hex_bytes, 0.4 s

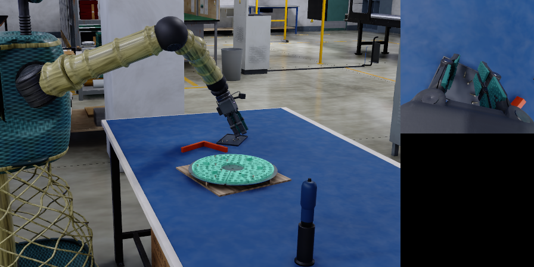R 172 597 2149, 46 88 -10, -20 0 -98, 42. Base. Camera 646, 0 27 96, 100 0 0

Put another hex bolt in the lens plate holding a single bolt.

7E77FD82E80D8007E49F6800800800
